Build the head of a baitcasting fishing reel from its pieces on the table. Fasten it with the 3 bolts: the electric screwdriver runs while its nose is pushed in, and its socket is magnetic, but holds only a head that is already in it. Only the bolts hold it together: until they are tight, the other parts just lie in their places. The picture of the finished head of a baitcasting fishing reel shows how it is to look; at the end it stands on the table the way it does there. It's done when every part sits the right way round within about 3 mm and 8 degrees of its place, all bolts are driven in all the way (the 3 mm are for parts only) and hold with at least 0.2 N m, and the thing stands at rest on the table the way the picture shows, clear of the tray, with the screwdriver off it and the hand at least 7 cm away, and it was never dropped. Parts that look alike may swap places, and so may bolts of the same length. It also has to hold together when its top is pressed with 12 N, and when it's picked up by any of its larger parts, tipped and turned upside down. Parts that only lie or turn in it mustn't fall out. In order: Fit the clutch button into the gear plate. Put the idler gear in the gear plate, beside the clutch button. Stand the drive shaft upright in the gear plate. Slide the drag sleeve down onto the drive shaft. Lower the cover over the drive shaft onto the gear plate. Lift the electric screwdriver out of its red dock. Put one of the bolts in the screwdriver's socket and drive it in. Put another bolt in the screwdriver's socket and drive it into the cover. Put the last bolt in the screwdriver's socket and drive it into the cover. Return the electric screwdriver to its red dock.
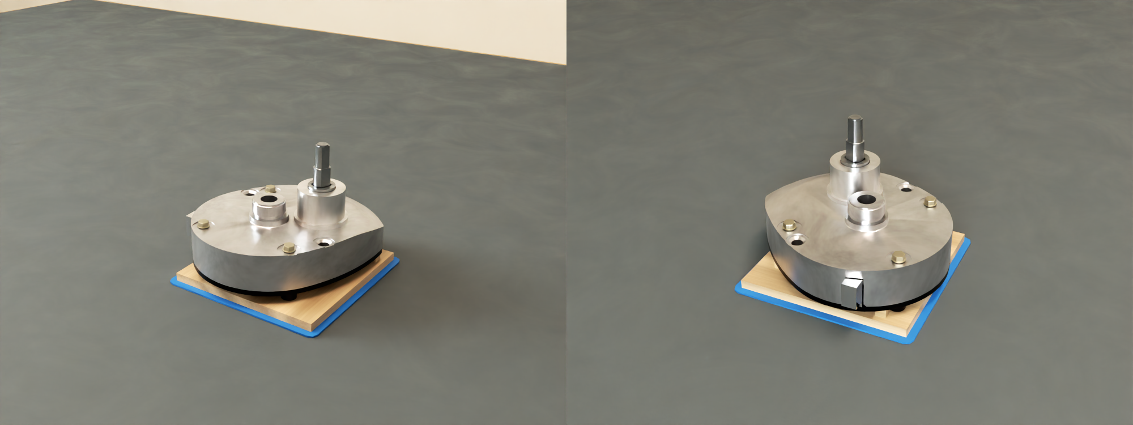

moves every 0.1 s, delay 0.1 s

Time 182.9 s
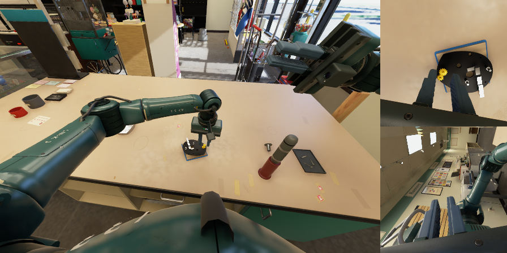C544 R536519312401488489485595529013e632538256 L516615343499600502402499518023e446557318

R507543486516490467500e496477501
R515540491514492467500e497473499
R522537495511494468500e497475497
R527533498510496469500
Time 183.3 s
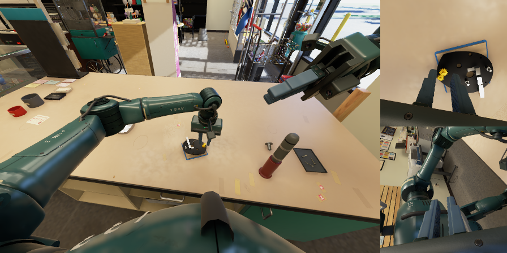C543 R540533308411539478523582552013e630524259 L517611347499600501402499519023e447554322

R531529501509498470500e497480495
R534523503508499471500
R536518504507500473500e496481494
R538514506506501475500e496482493
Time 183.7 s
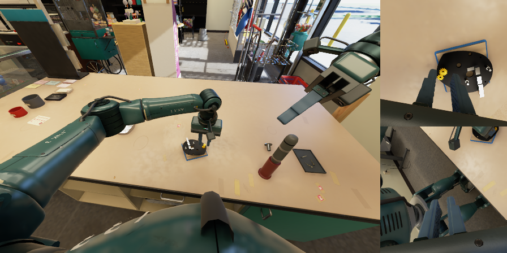C544 R552550305438577482552557564013e629519255 L516615343499600502402499518023e446558318

R537508506505502477500
R535504505505503479500e497486493
R533502504505503480500
R531499503504503482500e497488493
